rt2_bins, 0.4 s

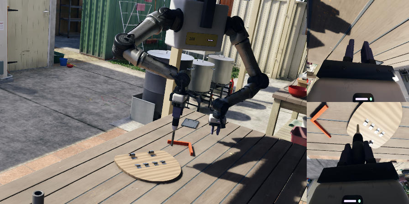R 442 -285 264, 0 0 -100, 75 -66 0, 31. L 232 112 59, -11 6 -99, -45 -89 -1, 22. Base. Camera 1803 -1072 801, -86 41 -30, 39 91 13

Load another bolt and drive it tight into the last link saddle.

0 148 57 116 127 129 150 255 58 123 128 111 101 38 196 128 128 128
